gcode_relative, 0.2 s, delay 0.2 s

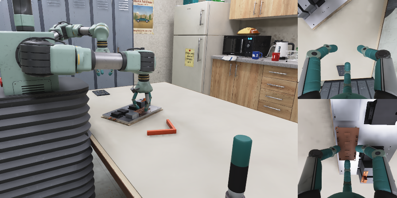R 549 44 45, 1 1 -100, 10 100 1, 45, tips 0 -29 147, 27 16 147, -27 16 147. L 416 299 208, 0 0 -100, -92 -40 0, 58, tips 0 37 146, 32 -19 147, -32 -18 147. Base. Camera -10 -979 421, 48 83 -27, 87 -50 1

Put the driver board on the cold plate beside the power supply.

T1 G91 G1 X0.2 Y-0.6 Z-1.8 A0.0 B0.3 C0.0 S31.0
